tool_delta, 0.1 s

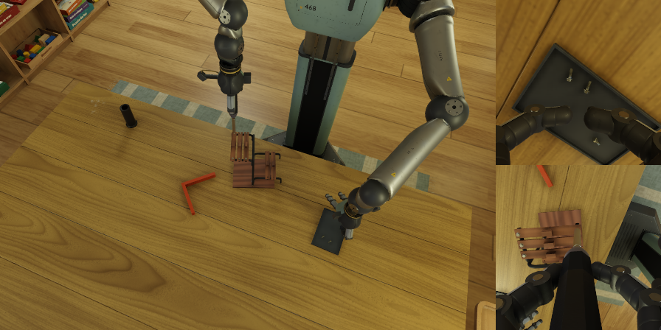R -47 816 738, 0 100 1, 2 -1 100, 21, tips 0 -21 144, 23 77 145, 0 17 145, -23 78 145. L 320 1105 459, -1 99 11, 14 11 -98, 9, tips 0 14 129, 23 -103 129, 0 -12 131, -23 -103 129. Base. Camera 1143, 0 85 53, 100 0 0

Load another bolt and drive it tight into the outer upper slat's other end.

R501499499500500500486t500521491m500471485r500501500 L500500500500500500501t500500500i500500500m500500500r500500500 B500500500
